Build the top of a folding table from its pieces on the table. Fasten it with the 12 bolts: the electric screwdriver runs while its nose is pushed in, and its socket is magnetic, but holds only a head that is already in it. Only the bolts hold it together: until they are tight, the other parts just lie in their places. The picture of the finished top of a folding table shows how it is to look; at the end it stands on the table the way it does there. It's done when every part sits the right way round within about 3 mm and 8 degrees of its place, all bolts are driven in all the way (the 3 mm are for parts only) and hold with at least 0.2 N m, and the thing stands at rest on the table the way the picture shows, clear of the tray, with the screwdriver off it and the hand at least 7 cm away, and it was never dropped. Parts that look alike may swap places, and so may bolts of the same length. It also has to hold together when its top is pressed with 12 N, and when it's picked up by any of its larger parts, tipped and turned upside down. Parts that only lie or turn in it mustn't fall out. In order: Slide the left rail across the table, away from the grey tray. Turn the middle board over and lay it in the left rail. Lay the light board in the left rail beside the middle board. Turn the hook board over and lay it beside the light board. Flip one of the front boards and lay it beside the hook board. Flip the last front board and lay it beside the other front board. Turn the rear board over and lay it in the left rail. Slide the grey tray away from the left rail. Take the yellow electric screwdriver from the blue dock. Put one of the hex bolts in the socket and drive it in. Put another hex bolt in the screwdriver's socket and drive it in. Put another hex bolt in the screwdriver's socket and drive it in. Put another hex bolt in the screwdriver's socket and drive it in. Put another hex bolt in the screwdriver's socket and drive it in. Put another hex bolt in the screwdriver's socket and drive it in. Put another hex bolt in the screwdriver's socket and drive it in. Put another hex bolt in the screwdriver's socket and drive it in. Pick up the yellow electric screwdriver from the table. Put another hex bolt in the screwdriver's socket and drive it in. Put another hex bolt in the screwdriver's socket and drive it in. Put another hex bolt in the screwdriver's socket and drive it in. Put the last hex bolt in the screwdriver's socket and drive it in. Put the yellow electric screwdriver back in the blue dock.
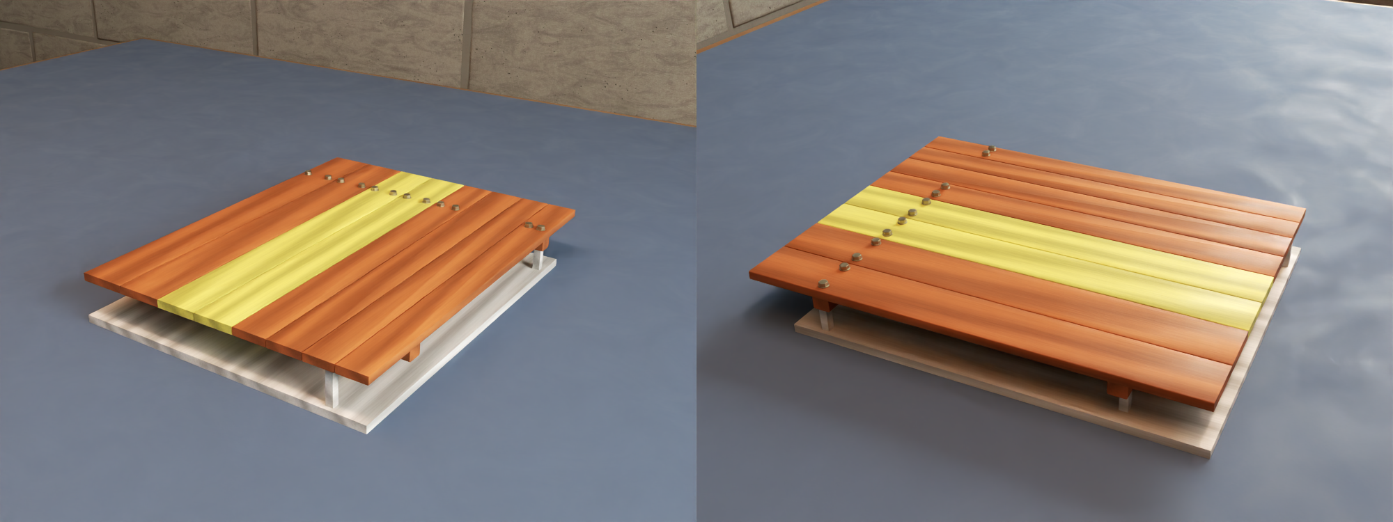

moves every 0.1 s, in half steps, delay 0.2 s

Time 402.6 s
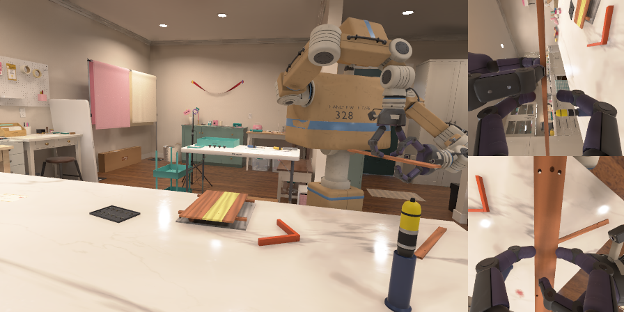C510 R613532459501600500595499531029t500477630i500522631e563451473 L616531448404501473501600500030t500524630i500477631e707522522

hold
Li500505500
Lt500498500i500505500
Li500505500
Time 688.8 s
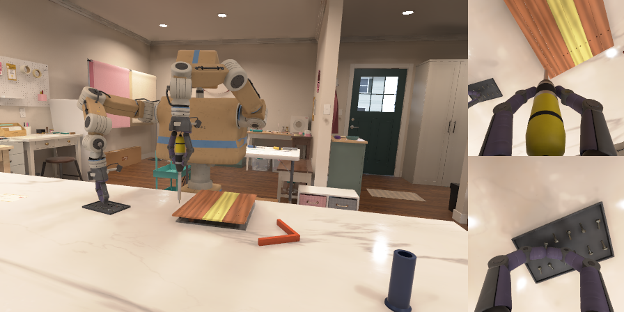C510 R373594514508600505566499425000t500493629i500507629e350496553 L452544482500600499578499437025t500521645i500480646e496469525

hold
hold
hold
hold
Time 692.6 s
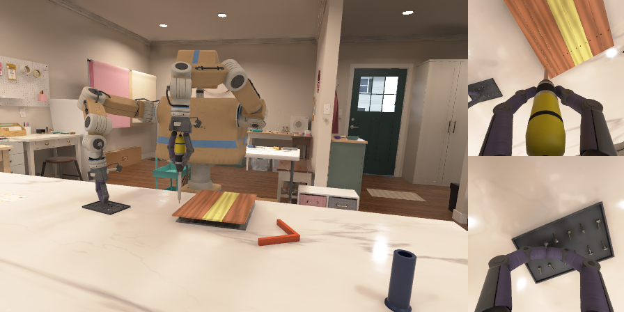C510 R373594514508600505566499425000t500493629i500507630e350496553 L452544482500600499578499437025t500521645i500480646e496469525

L505518514
L505512510500500502500
L504504506
L504500504
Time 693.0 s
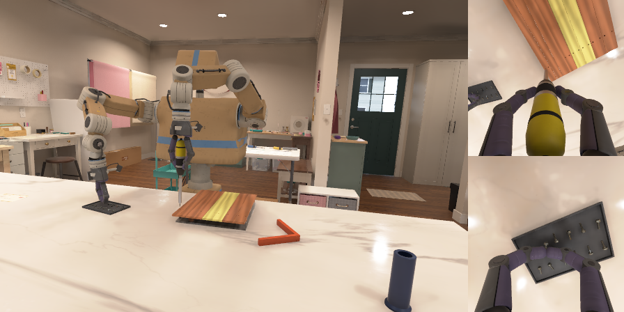C510 R373594514508600505566499425000t500493629i500507630e350496553 L452548484501600499578499437025t500521645i500480646e498470523

L502500504
hold
hold
hold
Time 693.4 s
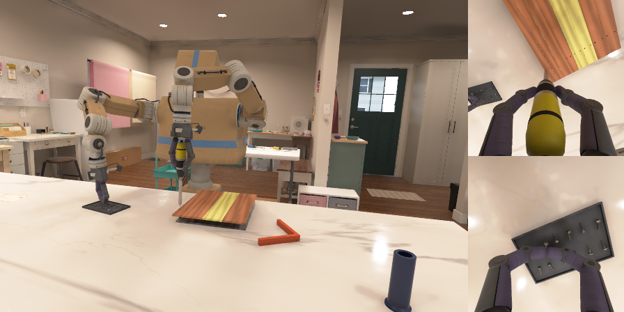C510 R373594514508600505566499425000t500493629i500507630e350496553 L452549484500600500578500437025t500521645i500480646e500470522

hold
hold
hold
hold
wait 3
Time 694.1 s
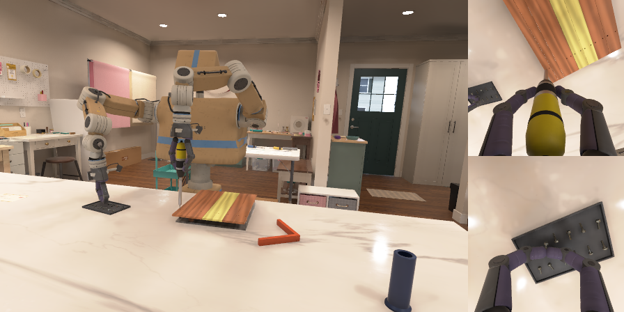C510 R373594514508600505566499425000t500493629i500507630e350496553 L452549484500600500578500437025t500521645i500480646e499470522

L504498502
L506500500
L506498500
L504496500
hold
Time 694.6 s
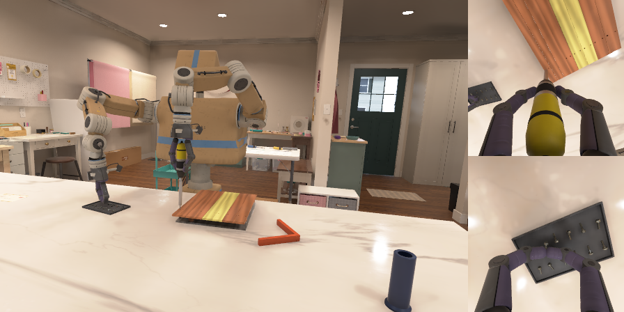C510 R373594514508600505566499425000t500493629i500507630e350496553 L452549484500600500578500437025t500521645i500480646e500471522

L504498504
hold
hold
hold
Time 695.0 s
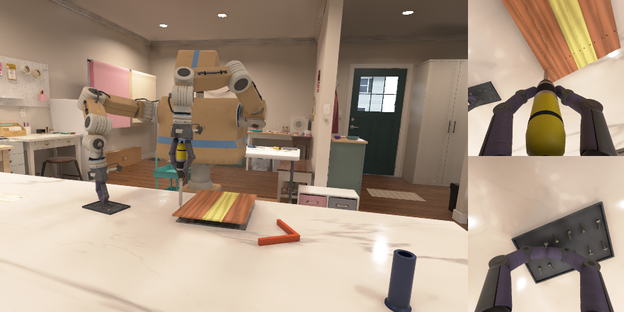C510 R373594514508600505566499425000t500493629i500507630e350496553 L453550484500600500578500437025t500521645i500480646e500471522

L502496506
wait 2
L502498504
L500498502
hold
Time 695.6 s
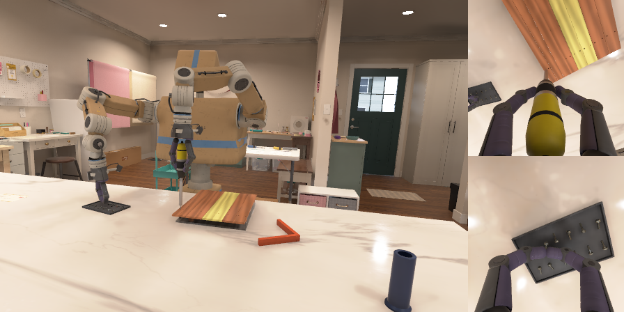C510 R373594514508600505566499425000t500493629i500507630e350496553 L452550484500600499578500437025t500521645i500480646e500470522

hold
L504496502
L504496500
Rt500502500
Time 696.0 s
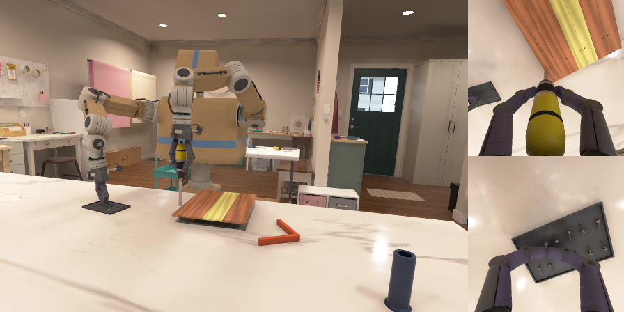C510 R373594514508600505566499425000t500493629i500507630e350496553 L452550484500600500578500437025t500521645i500480646e499471522

L504498502
L504498504
L504498506
L502498506
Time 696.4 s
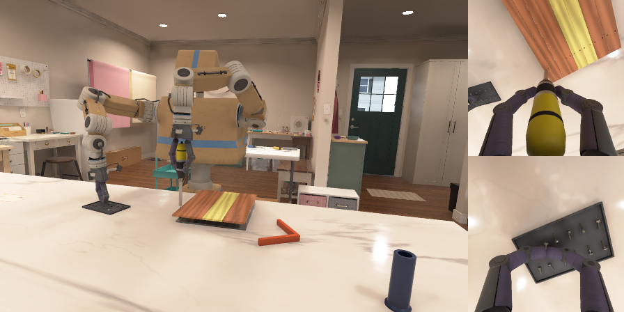C510 R373594514508600505566499425000t500493630i500507630e350496553 L452550484500600500578500437025t500521645i500480646e499471522

hold
hold
hold
Le489542481
hold
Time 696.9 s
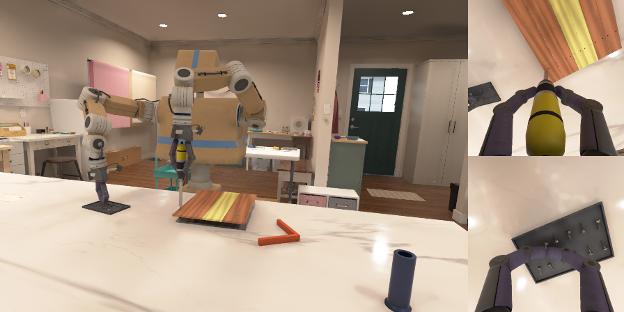C510 R373594514508600505566499425000t500493630i500507630e350496553 L452550484500600500578500437025t500521645i500480646e500471522

L506502504
L504502504
L504504506e496500502
L502506504
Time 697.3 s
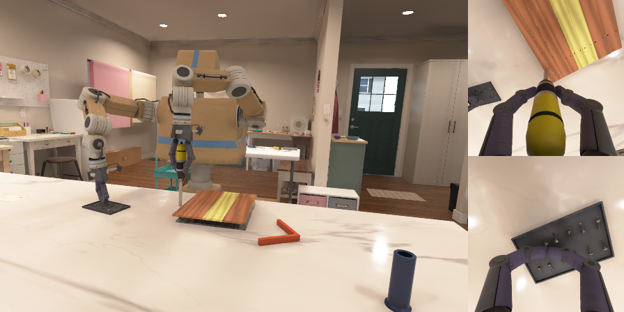C510 R373594514508600506566499425000t500493630i500507630e350496553 L452550484500600500578500437025t500521645i500480646e499476519

L502504502
R502496502 L502504502e494498502
L504506504
L504506504
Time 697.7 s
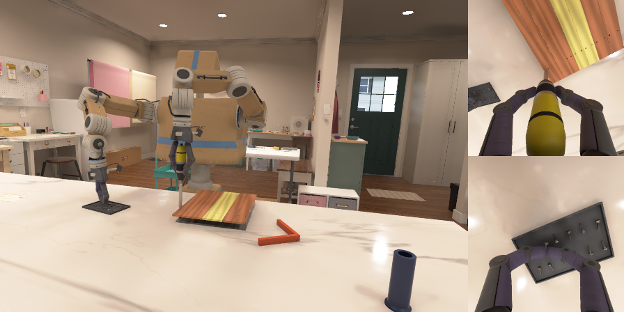C510 R373594514508600505566499425000t500493630i500507630e350496553 L452552484500600500578500437025t500521645i500480646e500476519

L504508502
L504508502
hold
L504506504
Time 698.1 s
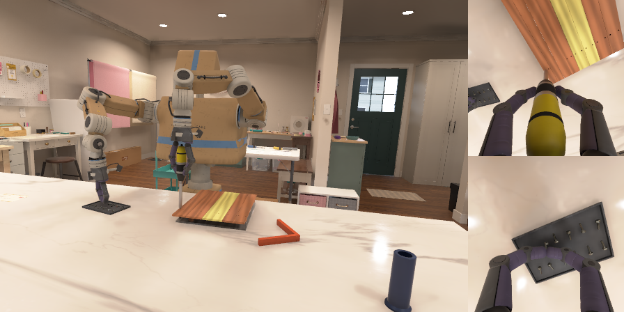C510 R373594514508600505566499425000t500493630i500507630e350496553 L452552484500600499578500437025t500521645i500480646e500475519

hold
hold
hold
hold
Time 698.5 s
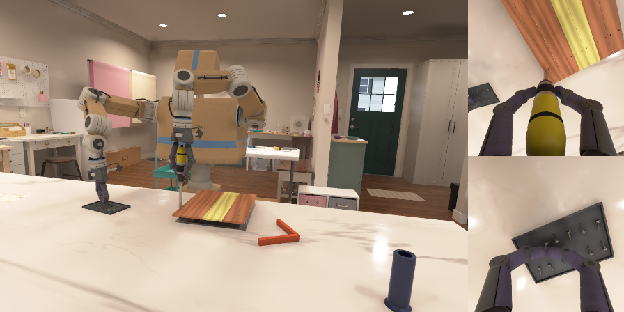C510 R373594514508600505566499425000t500493630i500507630e350496553 L452553484500600499578500437025t500521645i500480646e500475519

hold
L502506504
hold
hold
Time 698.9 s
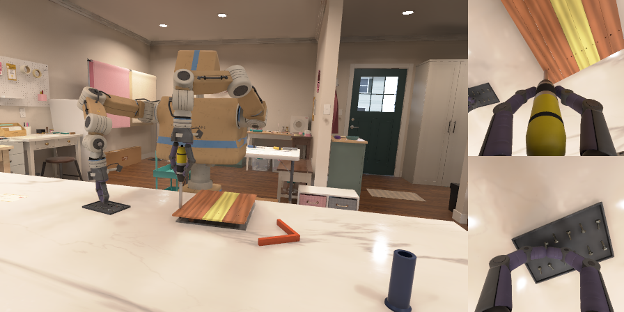C510 R373594514508600505566499425000t500493630i500507630e350496553 L452553484500600499578500437025t500521645i500480646e500475519

hold
hold
hold
hold
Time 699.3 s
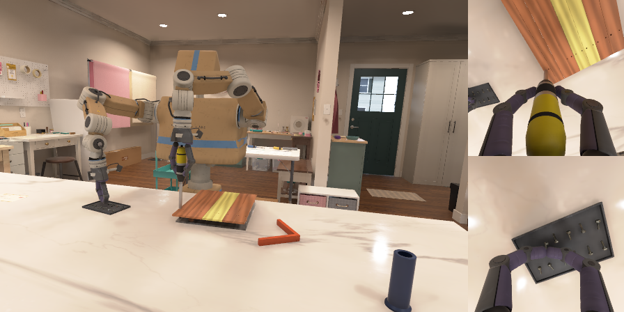C510 R373594514508600505566499425000t500493630i500507630e350496553 L452553484500600499578500437025t500521645i500480646e500475519

hold
L504506504
hold
hold
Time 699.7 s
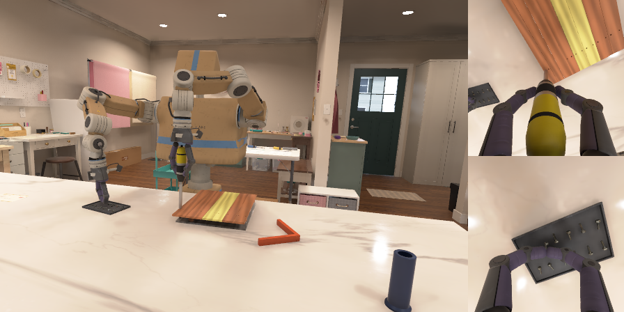C510 R373594514508600505566499425000t500493630i500507630e350496553 L452553484500600499578500437025t500521645i500480646e500475519

L502506502
hold
hold
hold
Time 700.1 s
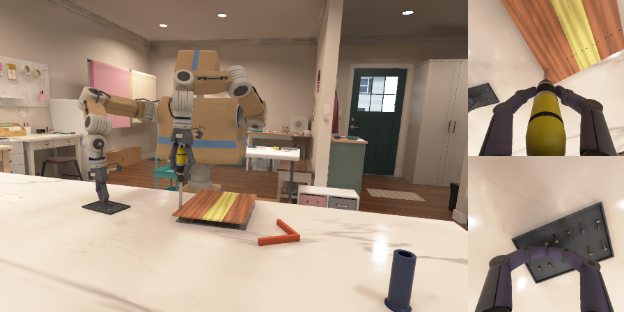C510 R373594514508600505566499425000t500493630i500507630e350496553 L452553484500600499578500437025t500521645i500480646e500475519

hold
L502506504
hold
hold
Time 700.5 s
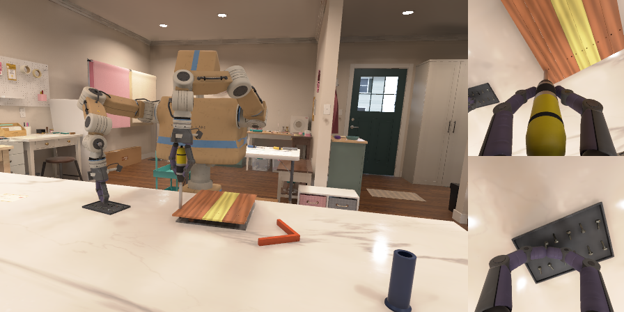C510 R373594514508600505566499425000t500493630i500507630e350496553 L452553484500600499578500437025t500521645i500480646e500476519

L504506504
hold
hold
hold
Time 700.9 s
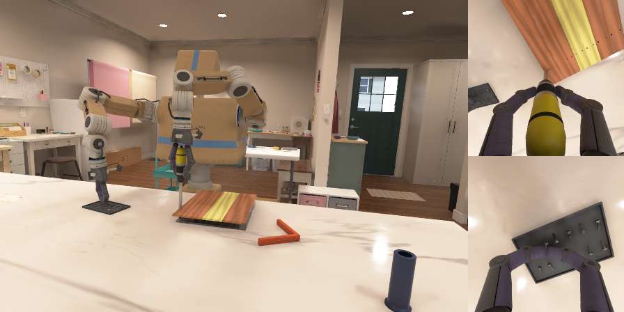C510 R373594514508600505566499425000t500493630i500507630e350496553 L452554484500600499578500437025t500521645i500480646e500476519

hold
hold
hold
hold
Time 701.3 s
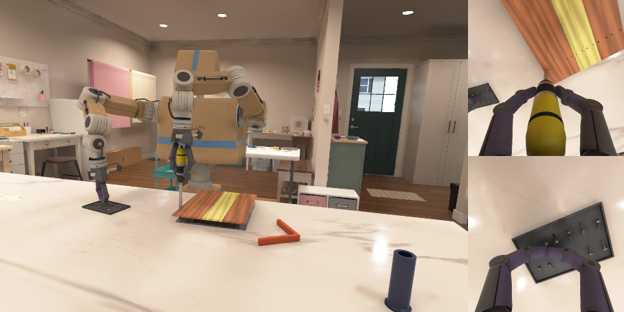C510 R373594514508600505566499425000t500493630i500507630e350496553 L452554484500600499578500437025t500521645i500480646e500476519

hold
hold
hold
hold
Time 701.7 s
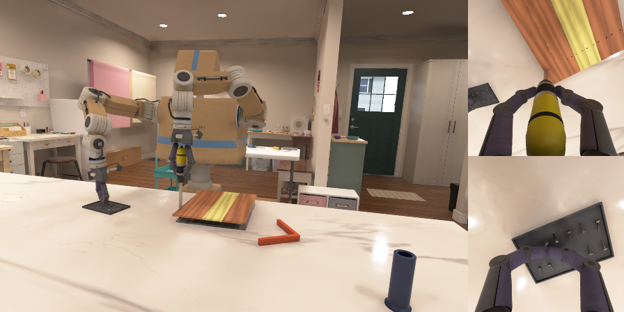C510 R373594514508600505566499425000t500493630i500507630e350496553 L452554484500600499578500437025t500521645i500480646e500476519

hold
hold
hold
hold
